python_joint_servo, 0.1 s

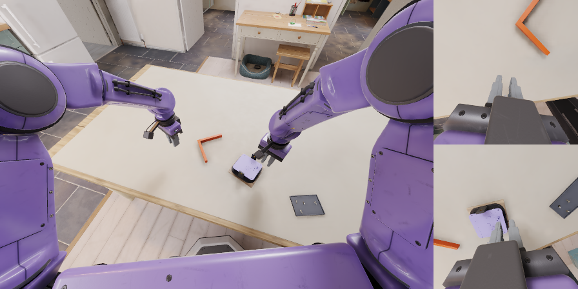R joints 151 -9 -1 122 25 -34 44, 425 -229 112, 1 -1 -100, -71 -70 0, 16. L joints 135 -1 15 90 0 -54 -10, 542 145 123, 0 0 -100, -72 -70 0, 18. Torso joints 705. Base. Camera 124 -3 652, 59 -5 -80, -8 -100 0
right.servo_j([2.634, -0.155, -0.014, 2.131, 0.433, -0.590, 0.759])
right.gripper.move(0.016)
left.servo_j([2.348, -0.021, 0.269, 1.572, 0.001, -0.941, -0.170])
left.gripper.move(0.018)
torso.move(0.705)
base.move(0.000, 0.000, 0.000)

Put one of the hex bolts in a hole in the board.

right.servo_j([2.657, -0.105, -0.071, 2.188, 0.421, -0.558, 0.724])
left.servo_j([2.314, -0.072, 0.314, 1.502, 0.014, -0.981, -0.165])
base.move(0.000, 0.000, -0.069)
